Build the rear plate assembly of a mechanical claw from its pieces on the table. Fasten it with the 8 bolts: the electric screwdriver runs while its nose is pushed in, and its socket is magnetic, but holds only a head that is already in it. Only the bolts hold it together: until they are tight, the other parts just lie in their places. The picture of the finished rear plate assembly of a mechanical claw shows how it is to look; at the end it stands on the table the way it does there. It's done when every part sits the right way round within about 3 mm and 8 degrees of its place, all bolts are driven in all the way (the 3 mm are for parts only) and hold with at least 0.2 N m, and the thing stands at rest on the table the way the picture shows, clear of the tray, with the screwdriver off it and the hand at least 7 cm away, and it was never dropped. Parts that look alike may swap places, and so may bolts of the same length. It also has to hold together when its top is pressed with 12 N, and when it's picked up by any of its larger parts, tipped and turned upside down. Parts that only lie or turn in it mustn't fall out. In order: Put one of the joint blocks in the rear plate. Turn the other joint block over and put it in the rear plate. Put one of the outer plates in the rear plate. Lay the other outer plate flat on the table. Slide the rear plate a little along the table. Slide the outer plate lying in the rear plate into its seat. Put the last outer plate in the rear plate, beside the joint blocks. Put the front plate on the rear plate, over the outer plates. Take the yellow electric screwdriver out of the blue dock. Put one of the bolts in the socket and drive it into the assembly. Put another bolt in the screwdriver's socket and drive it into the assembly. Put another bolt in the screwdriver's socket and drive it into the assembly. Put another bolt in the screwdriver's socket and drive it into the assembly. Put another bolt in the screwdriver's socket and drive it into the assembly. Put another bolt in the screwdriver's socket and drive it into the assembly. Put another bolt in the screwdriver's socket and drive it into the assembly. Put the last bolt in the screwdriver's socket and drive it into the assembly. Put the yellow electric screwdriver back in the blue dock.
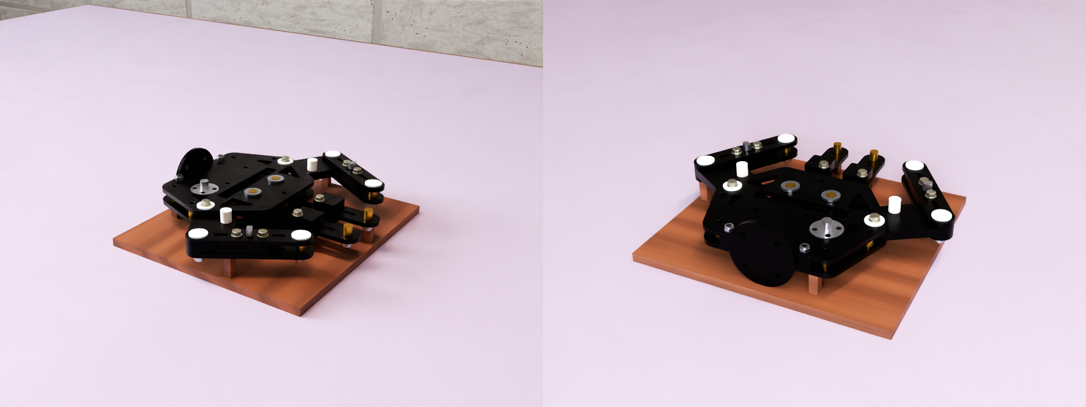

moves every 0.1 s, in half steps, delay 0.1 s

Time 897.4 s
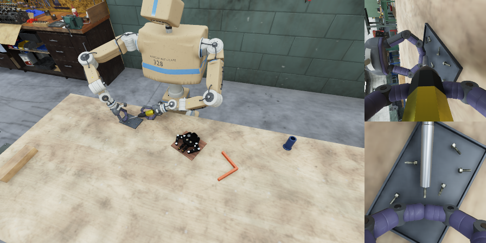C547 R391724466535593499497500400000t500493630i500504630e346632511 L422712465406535501535594499028t500524630i500479630e537665447

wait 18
Lt500483490
hold
Li500522489
hold
hold
Li500522488
hold
hold
hold
hold
hold
hold
hold
hold
hold
hold
hold
hold
hold
hold
hold
hold
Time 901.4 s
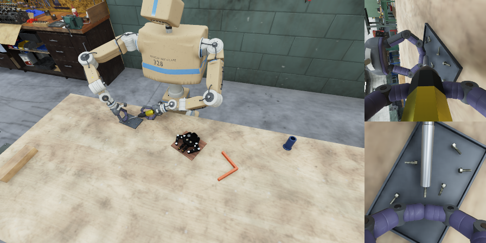C547 R391724466535593499497500400000t500493630i500504630e346632511 L422712465406535501535594499028t500524630i500479630e537665447

hold
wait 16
Ri500499499 L507492502
Rt500499500i500501500 L520478500
R503492500498496501500t500497500i500505501 L535464496499500498500
R504482502494484502500t500496500i500507501 L550454490498500494500
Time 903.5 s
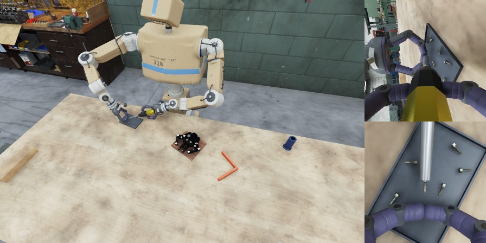C547 R391724466535594499498500400000t500491630i500506630e346632511 L426708465407536501536593499028t500524630i500479630e541663445

R507476502488466504500 L558450481499500488500
R508484504481444504500t500498500 L566448468500500480500e546420455
R511494504475424506500 L568450457500500473500
R512498503473416508500 L565454446499500466500
R514496505473414508500 L563454440500500463500
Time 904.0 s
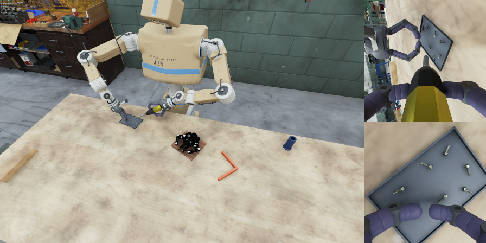C547 R392721467532595500542486411006t500488630i500511631e346630510 L441698457414550501550586499028t500524630i500479630e551648437

R514496505473412508500e508484481 L562458436498500461500e507372472
R512498506475412506500 L560464440498500461500
R511496504476412508500 L557464440498500461500
R510498507478412507500 L554466439498500461500
R509498506479412508500 L554470439497500460500
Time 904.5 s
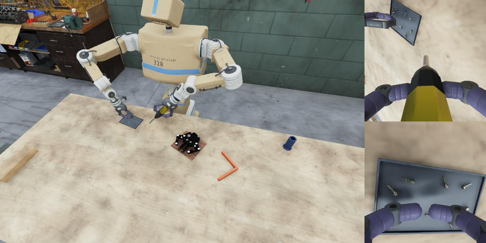C547 R395721468525597501593476473006t500488630i500511631e348627506 L456689442435576501576565497028t500524630i500479630e554619432

R511498504479410508500e513484478 L553472438497500460500e472424506
R511496504480410507500 L552476436497498460500
R512496506482412506500 L549478436498498461500
R512498506483410508500 L549476436497500460500
R511498504483410508500 L548476437498500461500
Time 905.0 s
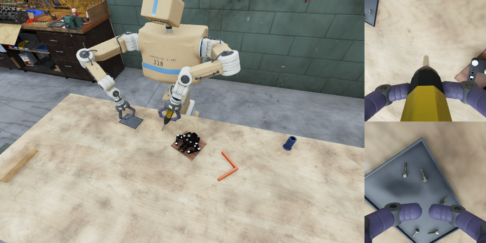C547 R397722470517599501578486560006t500488630i500511631e351623501 L471684424468595499595532496028t500523630i500479630e546599434

R511498504486408508500e519486476 L548480437498498461500
R512498506486410508500 L547484442498498461500
R512498506486410508500 L548486447498500467500t500484491
R510498507488408507500e520486477 L545490454496500475500
R511496504490408507500 L544492465498498487500
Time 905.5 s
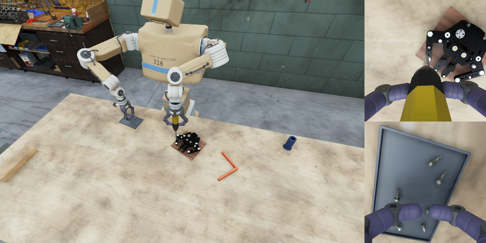C547 R399722471511599500517498599006t500488630i500511631e355621496 L483681410496600499600504496028t500523630i500479630e533593436

R512496503490408507500e520498480 L536492478498498494500
R512498506493408508500 L522494489
R512498506493408508500
R511500504493408508500
R511498504495408506500e518506484
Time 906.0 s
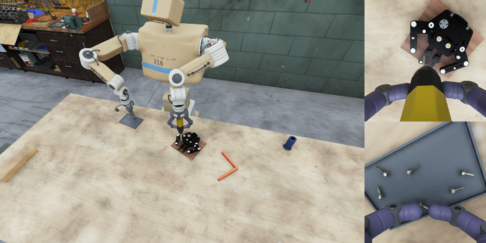C547 R401722471504600499431503572006t500488630i500511631e361618490 L488681405500600498600500497028t500523630i500479630e533592436

R509498506498412507500
R509498506499422506500
R508496504499438506500
R507496502500458503500
R502496503498480501500
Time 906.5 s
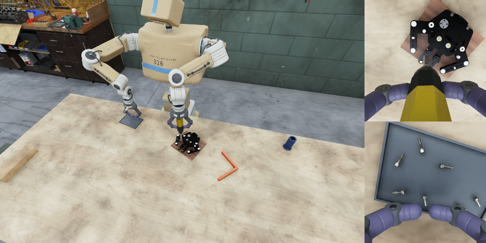C547 R403722471500600499402500518006t500488630i500511631e365618487 L488681405500600498600500497028t500523630i500479630e533593436

R501498502
hold
hold
L502496503
hold
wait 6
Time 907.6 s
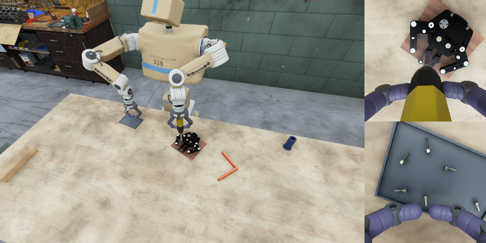C547 R403722471500600498401500515006t500488630i500511631e365618487 L488681405500600498600500497028t500523630i500479630e533593436

hold
hold
hold
hold
hold
hold
hold
hold
hold
Li500523487
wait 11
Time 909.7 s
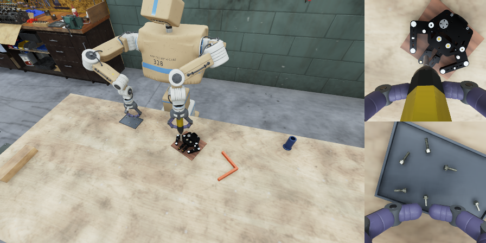C547 R403722471500600498401500515006t500488630i500511631e365618487 L488681405500600498600500497028t500523630i500479630e533593436

hold
hold
hold
hold
hold
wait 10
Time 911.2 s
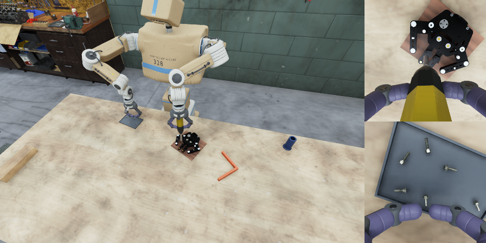C547 R403722471500600498401500515006t500488630i500511631e365618487 L488681405500600498600500497028t500523630i500479630e533593436

hold
hold
hold
hold
hold
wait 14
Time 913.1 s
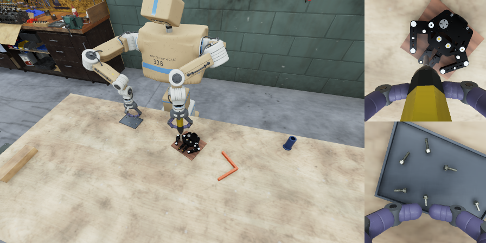C547 R403722471500600498401500515006t500488630i500511631e365618487 L488681405500600498600500497028t500523630i500479630e533593436

hold
hold
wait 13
Li500523486
hold
Lt500484492
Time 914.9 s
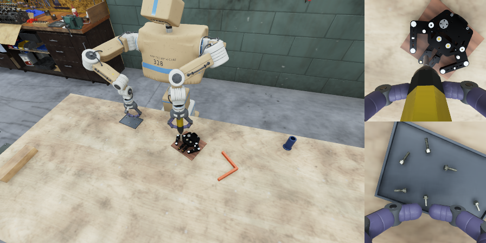C547 R403722471500600498401500515006t500488630i500511631e365618487 L488681405500600498600500497028t500523630i500479630e533593436

hold
hold
hold
hold
hold
hold
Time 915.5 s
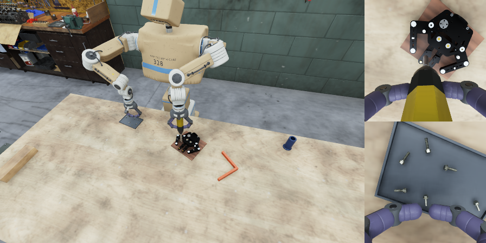C547 R403722471500600498401500515006t500488630i500511631e365618487 L488681405500600498600500497028t500523630i500479630e533593436

hold
hold
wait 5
L502498503
L504508502
L506516501
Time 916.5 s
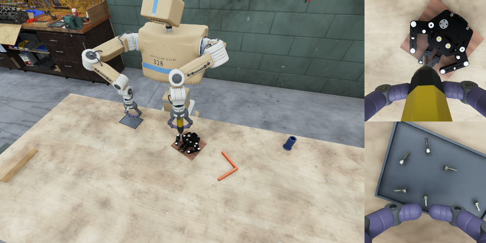C547 R403722471500600498401500515006t500488630i500511631e365618487 L489682405500600498600500497028t500523630i500479630e533593436

L504518499500502500500
L503512500
L502504503
L502498503
hold
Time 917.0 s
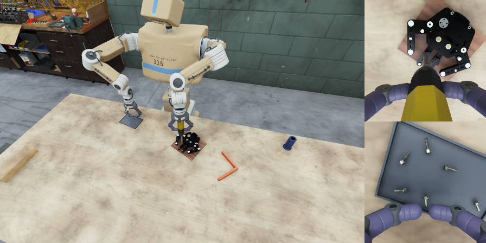C547 R403722471500600498401500515006t500488630i500511631e365618487 L489686405500600498600500496028t500523630i500479630e533596435

hold
hold
hold
hold
hold
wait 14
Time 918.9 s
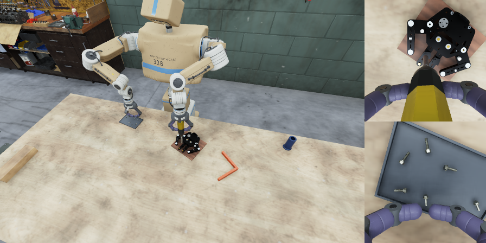C547 R403722471500600498401500515006t500488630i500511631e365618487 L489686405500600498600500496028t500523630i500479630e533596435

hold
hold
hold
hold
hold
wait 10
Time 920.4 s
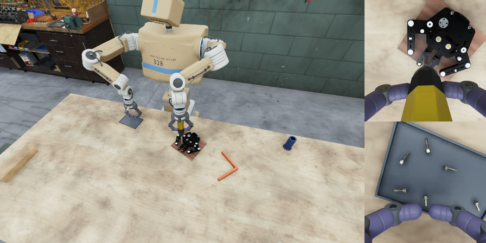C547 R403722471500600498401500515006t500488630i500511631e365618487 L489686405500600498600500496028t500523630i500479630e533596435

hold
L501498504
L500502507e492502503
L500504507
L501502504
L502500503
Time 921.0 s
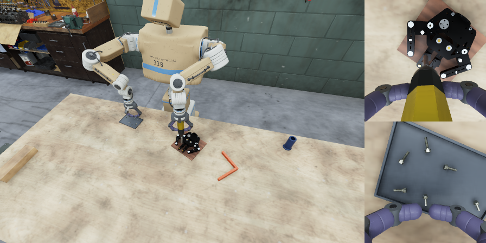C547 R403722471500600498401500515006t500488630i500511631e365618487 L489687405500600498600500496028t500523630i500479630e533596436

L502502503
L502502503
L502500503
L502500503
hold
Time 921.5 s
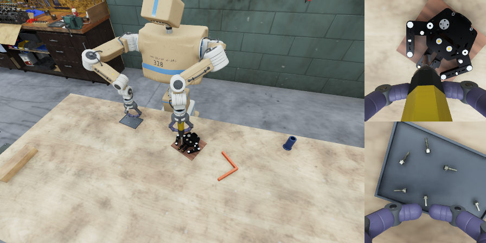C547 R403722471500600498401500515006t500488630i500511631e365618487 L489689406500600498600500496028t500523630i500479630e533597435

hold
hold
hold
hold
hold
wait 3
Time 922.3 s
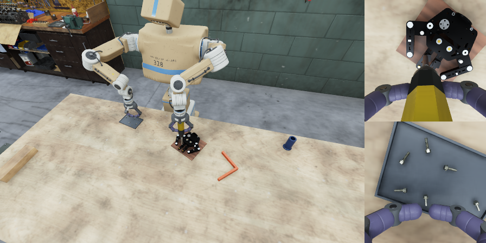C547 R403722471500600498401500515006t500488630i500511631e365618487 L489689406500600498600500496028t500523630i500479630e533597435

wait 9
L501496502
hold
hold
hold
hold
hold
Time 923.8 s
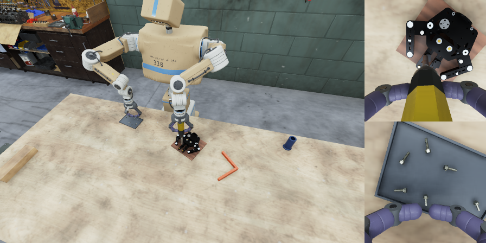C547 R403722471500600498401500515006t500488630i500511631e365618487 L489689405500600498600500496028t500523630i500479630e533597435

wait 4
L501496504
hold
L502498506
hold
L503496508
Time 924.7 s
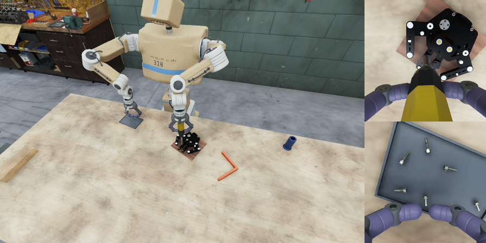C547 R403722471500600498401500515006t500488630i500511631e365618487 L489689406500600498600500496028t500523630i500479630e533597435

hold
L504496505
hold
L501498504
L501500504
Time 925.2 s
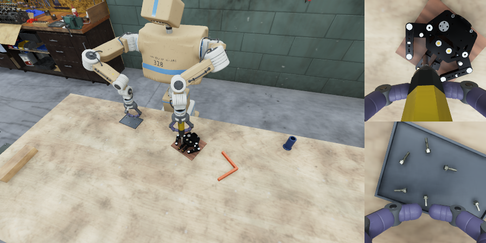C547 R403722471500600498401500515006t500488630i500511631e365618487 L490690407500600498600500496028t500523630i500479630e534597435

L502500503
hold
L501498502
Lt500484491
hold
hold
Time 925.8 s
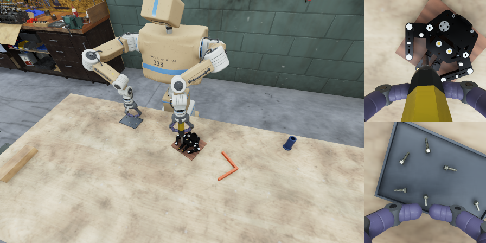C547 R403722471500600498401500515006t500488630i500511631e365618487 L490690407500600498600500496028t500523630i500479630e534598435

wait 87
L502498503
L502500503
L502502503
hold
L501502502
L501502502
hold
L502502503
hold
hold
Li500523487
hold
Le504534489
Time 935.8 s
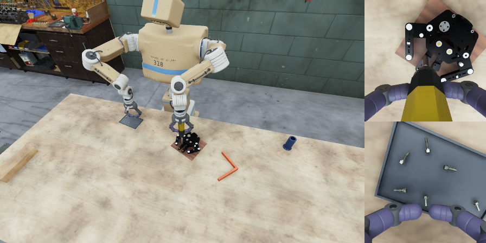C547 R403722471500600498401500515006t500488630i500511631e365618487 L490691407500600498600500496028t500523630i500479630e534598435

hold
hold
hold
hold
hold
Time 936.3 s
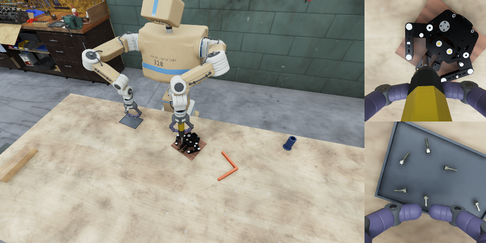C547 R403722471500600498401500515006t500488630i500511631e365618487 L489691407500600498600500496028t500523630i500479630e535602433

hold
hold
hold
hold
hold
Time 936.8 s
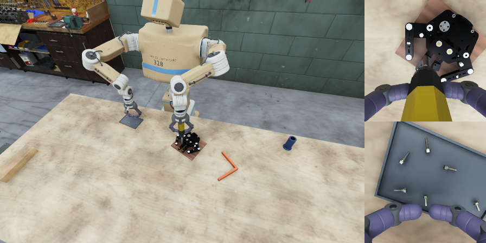C547 R403722471500600498401500515006t500488630i500511631e365618487 L489691407500600498600500496028t500523630i500479630e535602433

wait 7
Lt500485492i500522487
L502502503t500489495i500517492
Lt500492497i500512495
Lt500494497i500509496
L502502503503500500500t500496498i500507497
Lt500497499i500506498
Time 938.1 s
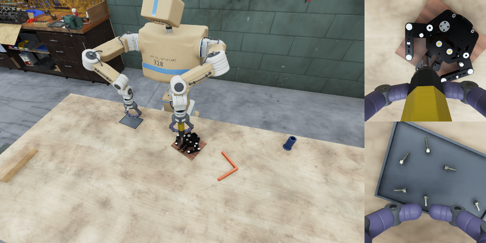C547 R403722471500600498401500515006t500488630i500511631e365618487 L490691407500600498600500496028t500524629i500479629e535602433

L502502503i500505499
Lt500497499i500504499
L501502502t500498500i500503500
L501502502502500499500
L502502503
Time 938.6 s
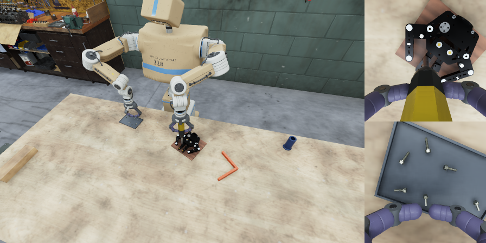C547 R403722471500600498401500515006t500488630i500511631e365618487 L489691407499600499600500496029t500524629i500478629e535602433

Li500503500
L502504503
hold
L502502503
Lt500498500i500502500
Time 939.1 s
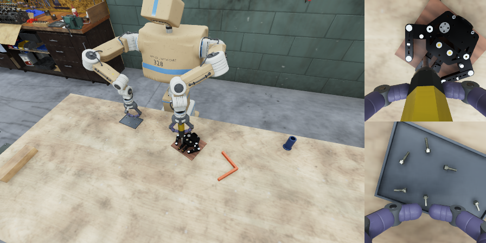C547 R403722471500600498401500515006t500488630i500511631e365618487 L490692407500600500600500496030t500524630i500478630e534602433

hold
Le503544490
hold
hold
hold
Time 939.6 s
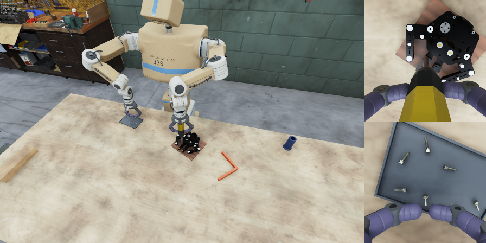C547 R403722471500600498401500515006t500488630i500511631e365618487 L489692407500600500600500496030t500524630i500478630e535607432

Li500504499
Lt500493498i500511496
L502502503t500488495i500519491
Lt500484492i500524487
hold
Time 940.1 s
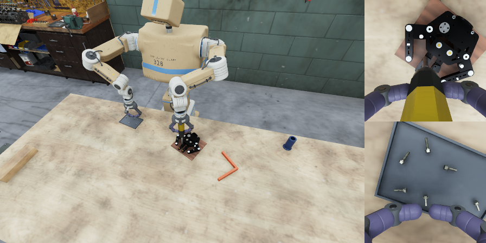C547 R403722471500600498401500515006t500488630i500511631e365618487 L490692407500600500600500496028t500524629i500479629e535607432

L502502503
hold
hold
hold
L501502502
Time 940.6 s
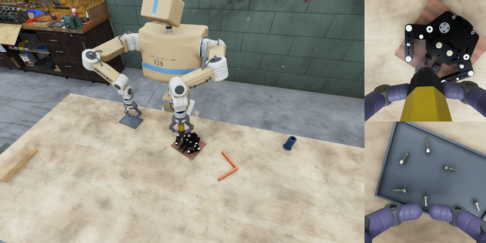C547 R403722471500600498401500515006t500488630i500511631e365618487 L490692407500600500600500496028t500523629i500478629e535608432

hold
L502502503
hold
L502502503
hold
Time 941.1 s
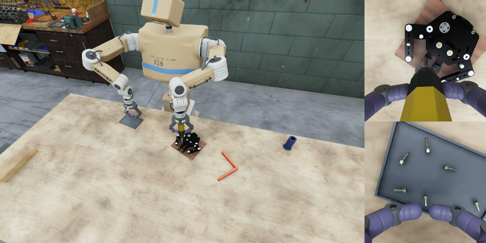C547 R403722471500600498401500515006t500488630i500511631e365618487 L490692407500600500600500496028t500523629i500478629e535608432

hold
L502502503
hold
L502502503
hold
